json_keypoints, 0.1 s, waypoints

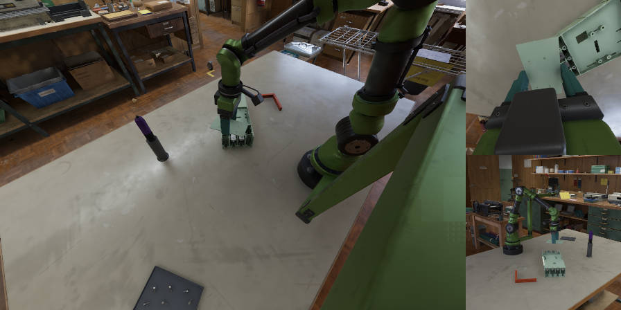R 333 165 148, 3 3 -100, 46 -89 -2, 67. Camera 31 449 536, 41 -41 -81, -71 -71 0
{"arm": {"points": [329.8, 161.2, 268.1, 313.5, 204.3, 149.0, 353.3, 126.5, 147.5]}}

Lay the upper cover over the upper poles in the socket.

{"arm": {"points": [331.4, 127.9, 250.5, 309.0, 160.5, 130.8, 362.3, 104.3, 130.6]}}
